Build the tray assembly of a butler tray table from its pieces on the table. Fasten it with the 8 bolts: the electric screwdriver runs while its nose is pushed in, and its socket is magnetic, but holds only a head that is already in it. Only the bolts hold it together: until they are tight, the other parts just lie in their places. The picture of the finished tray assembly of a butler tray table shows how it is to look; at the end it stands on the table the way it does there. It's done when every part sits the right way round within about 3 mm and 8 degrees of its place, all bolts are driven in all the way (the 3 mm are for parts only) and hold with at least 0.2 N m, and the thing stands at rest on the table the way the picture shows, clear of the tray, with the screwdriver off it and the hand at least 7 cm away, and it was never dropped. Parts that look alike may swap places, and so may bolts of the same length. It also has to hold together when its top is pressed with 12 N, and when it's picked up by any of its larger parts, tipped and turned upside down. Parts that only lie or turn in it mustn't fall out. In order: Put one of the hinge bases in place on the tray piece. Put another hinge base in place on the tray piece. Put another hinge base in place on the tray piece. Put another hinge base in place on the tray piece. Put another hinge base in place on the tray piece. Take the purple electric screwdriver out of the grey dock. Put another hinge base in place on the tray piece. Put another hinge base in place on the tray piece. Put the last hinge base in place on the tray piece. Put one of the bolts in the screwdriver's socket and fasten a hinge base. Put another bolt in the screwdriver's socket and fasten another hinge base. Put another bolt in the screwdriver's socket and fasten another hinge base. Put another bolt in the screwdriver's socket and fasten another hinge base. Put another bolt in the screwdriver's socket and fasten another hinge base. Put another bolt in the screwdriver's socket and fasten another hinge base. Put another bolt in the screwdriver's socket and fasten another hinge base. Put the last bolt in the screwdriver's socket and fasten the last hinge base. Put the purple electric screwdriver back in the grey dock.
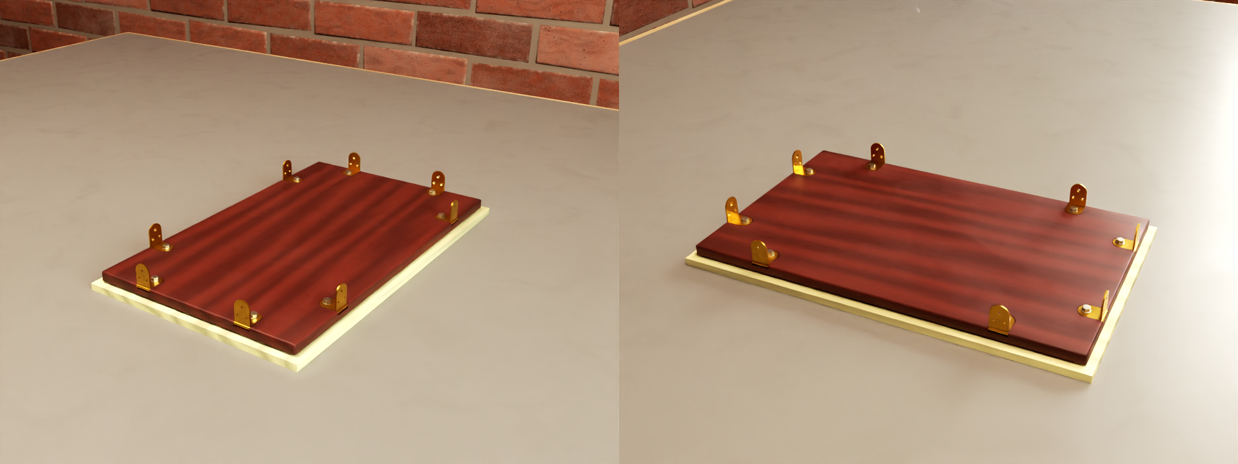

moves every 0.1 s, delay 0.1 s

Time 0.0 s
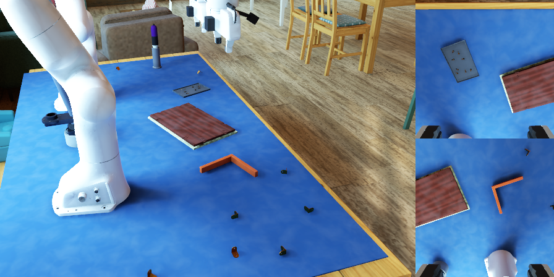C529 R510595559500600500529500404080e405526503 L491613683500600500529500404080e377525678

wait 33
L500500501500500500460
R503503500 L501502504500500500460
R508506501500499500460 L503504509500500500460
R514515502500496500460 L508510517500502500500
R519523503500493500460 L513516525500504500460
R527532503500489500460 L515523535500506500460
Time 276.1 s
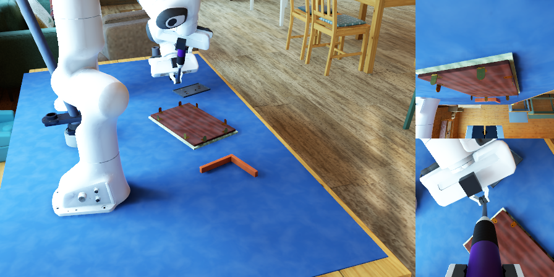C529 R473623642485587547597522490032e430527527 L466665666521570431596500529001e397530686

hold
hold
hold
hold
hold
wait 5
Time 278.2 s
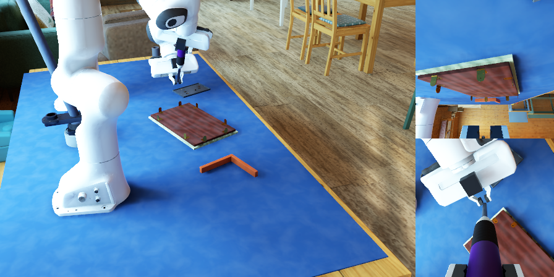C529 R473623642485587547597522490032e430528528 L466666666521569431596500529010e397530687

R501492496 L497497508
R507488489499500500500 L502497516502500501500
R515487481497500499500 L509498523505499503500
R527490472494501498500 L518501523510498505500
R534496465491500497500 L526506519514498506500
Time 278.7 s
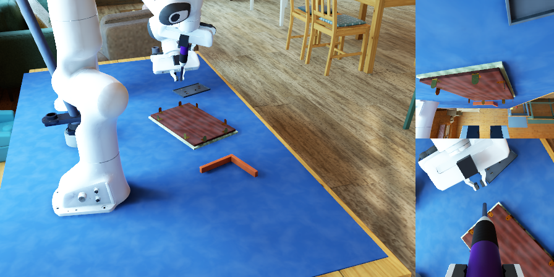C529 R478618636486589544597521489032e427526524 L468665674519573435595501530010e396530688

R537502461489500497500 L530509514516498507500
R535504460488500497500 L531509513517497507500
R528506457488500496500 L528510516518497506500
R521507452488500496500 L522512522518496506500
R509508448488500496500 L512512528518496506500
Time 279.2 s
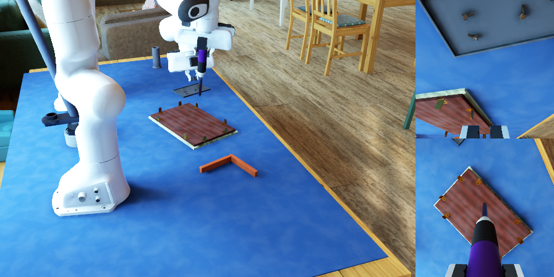C529 R494620617491596527598513486032e427525519 L482669681512590457594504534010e405534689

R499507444488500496500 L502511532518497506500
R492509446488500496500 L496511532518497505500
R490514450488500497500e482499481 L493513531517497505500
R491520460490500498500 L492517527515497504500
R493523471494500499500 L492521522512497503500
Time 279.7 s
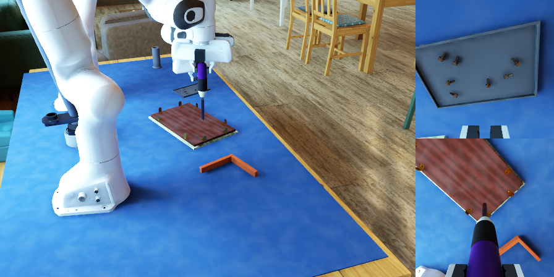C529 R493626586499600504599502484032e417524509 L483676699502600491591502542010e411537687

R496522483496500499500 L495521513508499502500
R499518492 L498519506
R500511498 L500513502
R501506500 L500507501
hold
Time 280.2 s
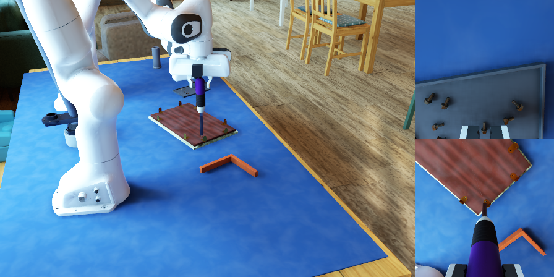C529 R491636580500600499599500484032e418524509 L482685704500600500590500544010e418542686

hold
R500499500
hold
hold
hold
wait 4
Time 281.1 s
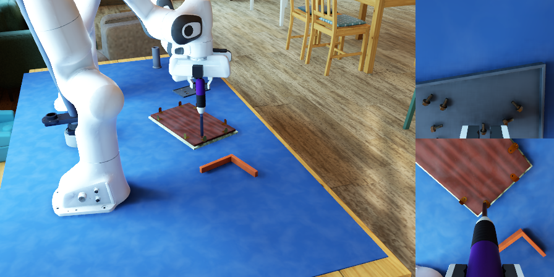C529 R492636580500600499599500485032e418524510 L482685704500600500590500544010e419543686

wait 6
L500501500
R501500501 L500502500
R501501501 L499504500
R501502501 L499505500
L500505500
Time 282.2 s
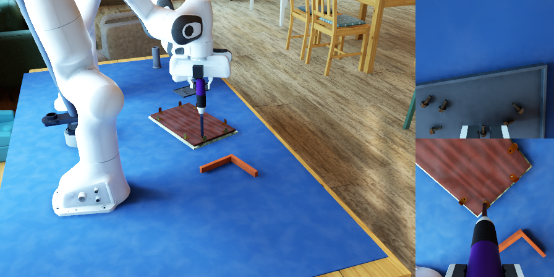C529 R492636580500600499599500485032e419524510 L482686704500600500590500544010e419543686

R500502500 L501504500
L500503500
R500501499 L500502500
R500500500 L500501500
R500501500 L500501500
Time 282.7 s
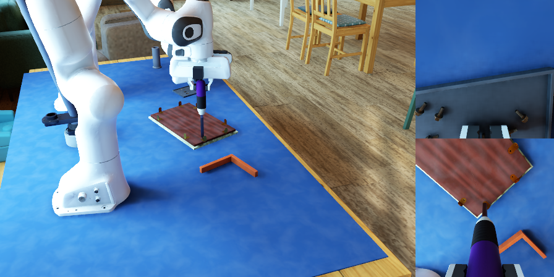C529 R492638581500600499599500485032e419524511 L482688704500600500590500544010e421544687

R500501500
hold
L500500500500499500490
hold
L500500500500500500500
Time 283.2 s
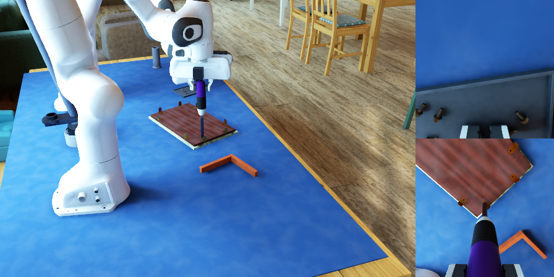C529 R492638580500600499599500485032e420524511 L482688704500600500590500544007e421545687

hold
hold
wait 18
R500498500
R500496500
R501497500
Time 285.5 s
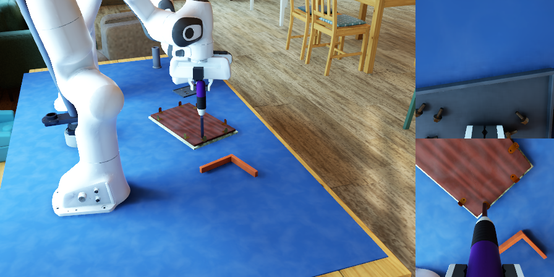C529 R492638580500600499599500485032e420524511 L482688704500600500590500544002e421545687

R501499500
R500501500
R500501501
R500501500
R500501500
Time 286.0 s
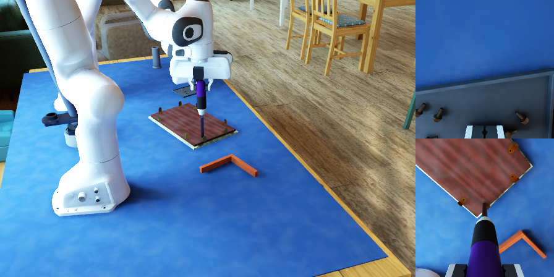C529 R492638581500600499599500484032e420524511 L482688704500600500590500544002e421545687

hold
R500500499
R500500499
hold
hold
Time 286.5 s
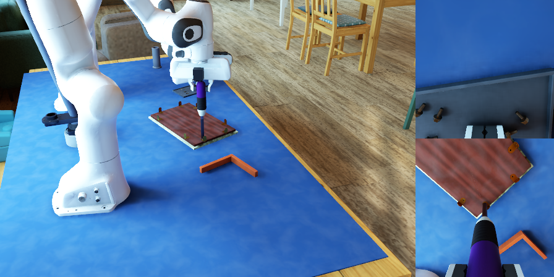C529 R492639580500600499599500485032e420524511 L482688705500600500590500544002e421545687

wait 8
R500499501
R500500501
R500500501
R500500501
R500500500
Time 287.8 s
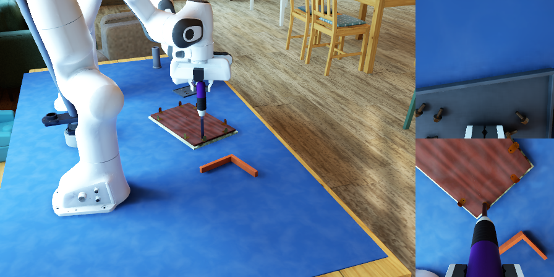C529 R492639581500600499599500485032e420524511 L482688704500600500590500544002e421545687

R500501500
R500501500
hold
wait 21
R500502500 L500499499
R500503499 L500495499
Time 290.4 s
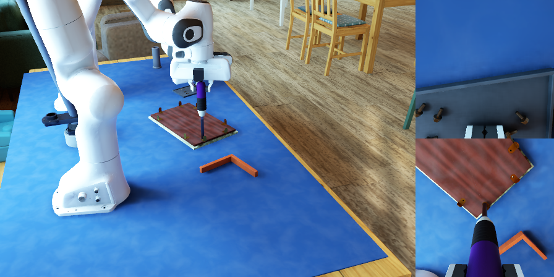C529 R492639581500600499599500485032e420524511 L482688705500600500590500544002e421545687

R500504499 L500488498499500500500
R500504500 L501477496497500499500
R500505501 L502469492493499499500
L505470483487498498500
R500505500 L506477475483497498500
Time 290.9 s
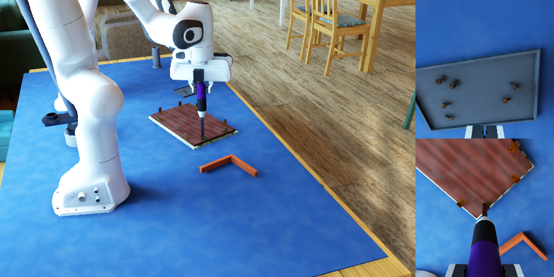C529 R492640581500600499599500485032e421524512 L482679702501600495590501545002e414539687

L507484469481497498500
R500505499 L505489466481497497500
L498492464481496497500
L488493466480496498500
L478494472480497499500
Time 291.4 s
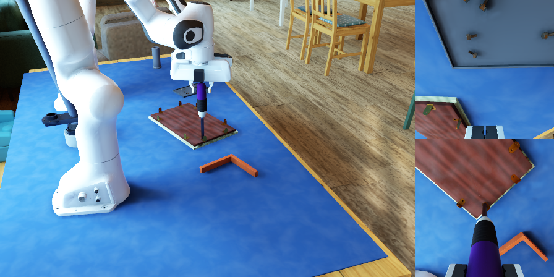C529 R492640581500600499599500485032e421524512 L483671684507592461587513548002e407535690

L471494478480498499500
L469494484481498498500
L470495486483498499500
L474497483485498500500
L481499480489499500500
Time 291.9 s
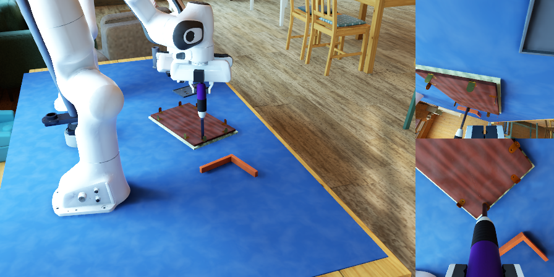C529 R492640581500600499599500485032e421524512 L469668675512576436585525546002e400532690

R499505500 L490500481494499500500
L497500485497500500500
L500500491
R500505500 L501500496
hold
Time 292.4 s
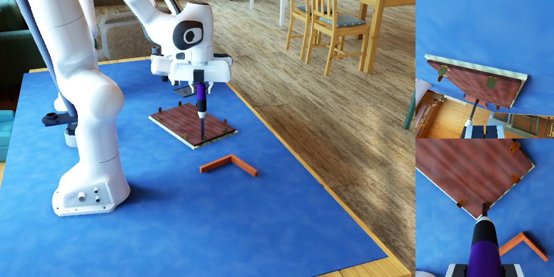C529 R492641581500600499599500485032e421525512 L464668667512569428585530543002e400531689

R500506500
hold
R500506500
hold
hold
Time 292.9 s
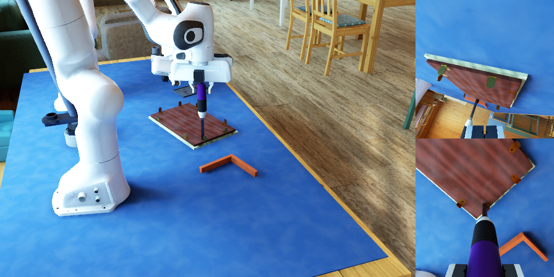C529 R492641581499600499599500485032e422525513 L464668667512568428585530543002e400531689

hold
R499505499
hold
hold
R500505500
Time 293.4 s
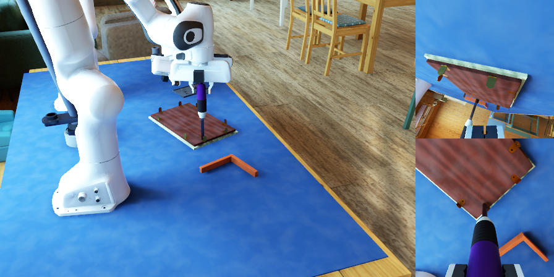C529 R492641581500600499599500485032e422525512 L464668667512568428585530543002e400531689

hold
hold
hold
hold
hold
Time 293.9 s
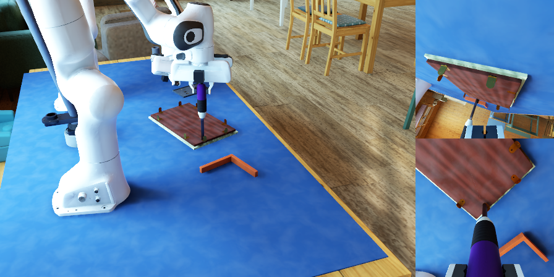C529 R492641581500600499599500485032e422525513 L464668667512569428585530543002e400531689

hold
hold
hold
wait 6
R501501500500500501500
R503498501500500502500
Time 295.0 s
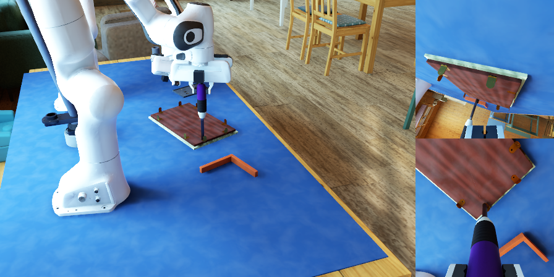C529 R492641581499600499599500485031e422525513 L464668667512568428585530543002e400531689

R508498502499500504500
R513500504498500507500
R519501507497501510500
R522502509496501512500
R526503510496500514500
